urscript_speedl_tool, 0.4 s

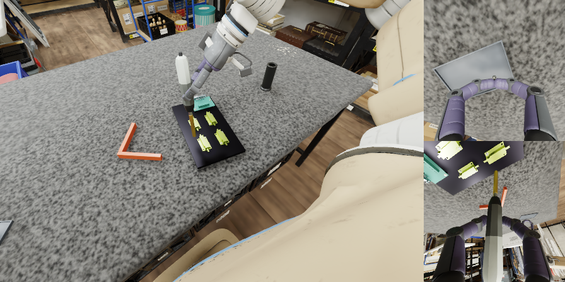R -58 271 362, -60 79 -11, -5 -17 -98, 20, tips 0 -18 146, 0 18 145. L -515 432 72, 1 100 2, 27 -2 96, 0, tips 0 7 130, 0 -6 130. Base. Head -37 52. Camera 462, 0 79 61, 100 0 0

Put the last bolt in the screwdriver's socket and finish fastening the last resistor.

speedl(in_tool([-0.095, -0.008, 0.105, 0.13, 0.25, 1.58]), a=5) # right
rq_move(245) # right
set_thumb([0.000, 0.000, 0.000]) # right
set_index([0.000, 0.000, 0.000]) # right
speedl(in_tool([-0.073, 0.058, 0.004, -0.04, -0.11, -1.89]), a=5) # left
rq_move(255) # left
set_thumb([0.000, 0.000, 0.000]) # left
set_index([0.000, 0.000, 0.000]) # left
set_base([0.000, 0.000, 0.000])
set_head([0.00, 0.00])
